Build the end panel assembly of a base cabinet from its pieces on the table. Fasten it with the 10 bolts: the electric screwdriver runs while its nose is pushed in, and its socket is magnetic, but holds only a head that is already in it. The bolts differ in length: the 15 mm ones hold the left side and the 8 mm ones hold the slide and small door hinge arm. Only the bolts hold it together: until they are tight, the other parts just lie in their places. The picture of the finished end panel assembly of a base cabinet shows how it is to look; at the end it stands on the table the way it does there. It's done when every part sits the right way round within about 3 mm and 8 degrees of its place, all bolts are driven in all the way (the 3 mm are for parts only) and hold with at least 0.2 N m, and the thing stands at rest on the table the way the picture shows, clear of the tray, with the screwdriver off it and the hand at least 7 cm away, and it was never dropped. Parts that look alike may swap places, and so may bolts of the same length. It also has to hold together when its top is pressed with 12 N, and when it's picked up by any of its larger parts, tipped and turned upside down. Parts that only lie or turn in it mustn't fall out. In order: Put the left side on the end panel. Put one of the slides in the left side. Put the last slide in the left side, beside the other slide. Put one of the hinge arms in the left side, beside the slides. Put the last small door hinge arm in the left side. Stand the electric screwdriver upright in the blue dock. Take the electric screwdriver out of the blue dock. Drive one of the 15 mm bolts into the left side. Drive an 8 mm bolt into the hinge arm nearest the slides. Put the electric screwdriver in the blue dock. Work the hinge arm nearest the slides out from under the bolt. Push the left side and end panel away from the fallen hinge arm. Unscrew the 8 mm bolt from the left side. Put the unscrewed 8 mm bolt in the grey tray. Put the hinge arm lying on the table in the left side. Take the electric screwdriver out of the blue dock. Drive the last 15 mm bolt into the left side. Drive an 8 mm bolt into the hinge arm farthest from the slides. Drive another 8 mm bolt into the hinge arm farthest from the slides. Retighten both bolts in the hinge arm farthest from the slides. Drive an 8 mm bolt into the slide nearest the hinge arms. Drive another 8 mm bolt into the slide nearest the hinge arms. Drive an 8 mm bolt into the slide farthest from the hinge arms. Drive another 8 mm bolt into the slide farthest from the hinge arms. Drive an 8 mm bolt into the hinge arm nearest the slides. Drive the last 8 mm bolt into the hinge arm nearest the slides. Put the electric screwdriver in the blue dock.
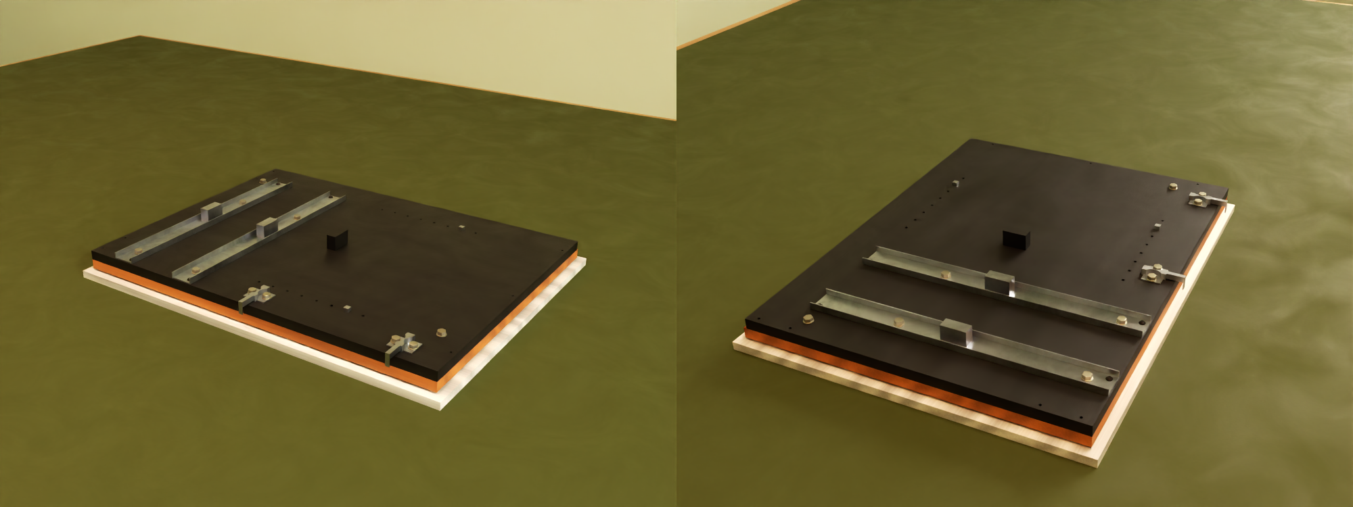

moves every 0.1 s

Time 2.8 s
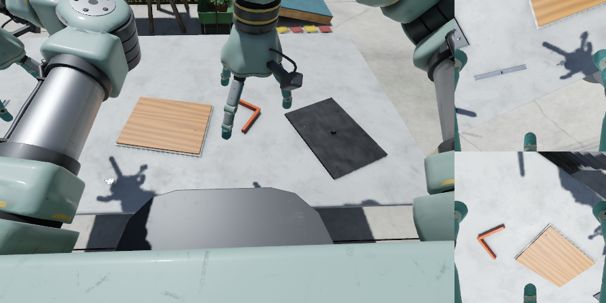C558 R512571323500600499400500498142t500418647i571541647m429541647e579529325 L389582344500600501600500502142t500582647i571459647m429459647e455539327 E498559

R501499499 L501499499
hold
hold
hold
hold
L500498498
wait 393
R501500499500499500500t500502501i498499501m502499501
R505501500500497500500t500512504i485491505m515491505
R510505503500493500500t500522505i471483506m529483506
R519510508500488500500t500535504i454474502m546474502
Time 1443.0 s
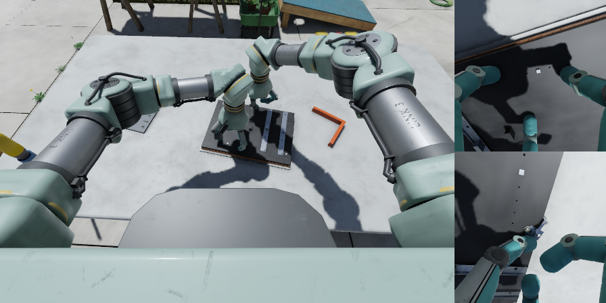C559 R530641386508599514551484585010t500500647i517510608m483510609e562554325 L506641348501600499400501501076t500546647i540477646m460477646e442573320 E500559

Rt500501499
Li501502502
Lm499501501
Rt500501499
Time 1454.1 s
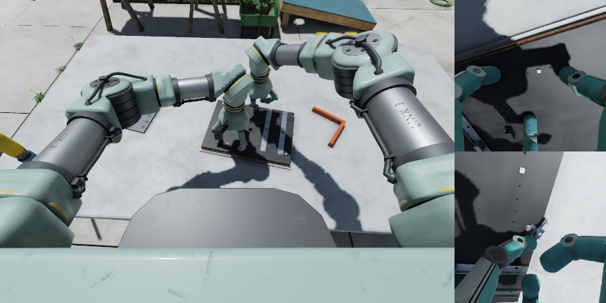C559 R530641386508599514551484585010t500500647i517510608m483510609e562554325 L506641348501600500400501501075t500545647i540477647m460477647e442573321 E500559

hold
Lt500499500i505502500
hold
Lt500499500
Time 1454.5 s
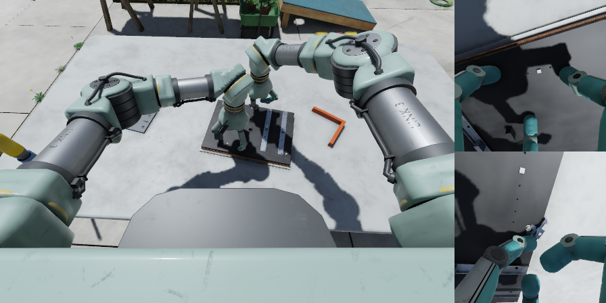C559 R530641386508599514551484585010t500500647i517510608m483510609e562554325 L507641348501600500400501501075t500545646i540477646m460477647e442573320 E500559

Lt500500501
Li504501501
hold
Li503500501
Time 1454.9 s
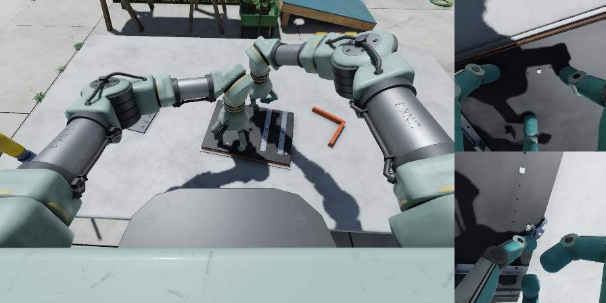C559 R530641386508599514551484585010t500500647i517510608m483510609e562554325 L506641348501600500400501501076t500545647i541478646m460477647e442573321 E500559

Lt500501500m498500500
Li502500501
Rt500499500 Li502499501
Lt500501500
hold
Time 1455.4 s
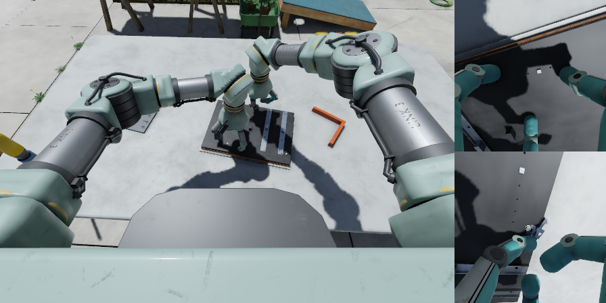C559 R530641386508599514551484585010t500500646i517510608m483510609e562554325 L506641348501600499400501501076t500545646i541478646m459477646e442573320 E500559

Li501499502
Lt500502501m499499501
Rt500500501 Li501498502
hold
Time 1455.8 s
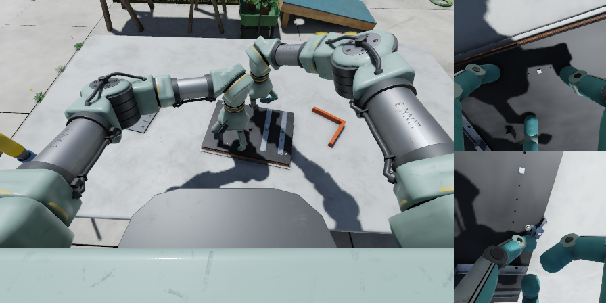C559 R530641386508599514551484585010t500500647i517510608m483510609e562554325 L507641348501600499400501501077t500546647i541478647m459477647e441573320 E500559

Li500498501
hold
Lm500499500
hold
Li499498500m501499500
hold
Lt500503500
